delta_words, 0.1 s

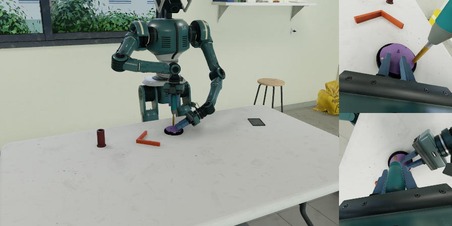R 32 578 1745, 0 100 0, 97 0 -25, 33. L 59 698 1702, -85 47 -24, -27 0 96, 23. Base. Camera 1491, 0 34 94, 100 -1 0

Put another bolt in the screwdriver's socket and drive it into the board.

R near 1 tipaway 0 close 18 L right 2 down 8 away 2 tipright 1 B500500500
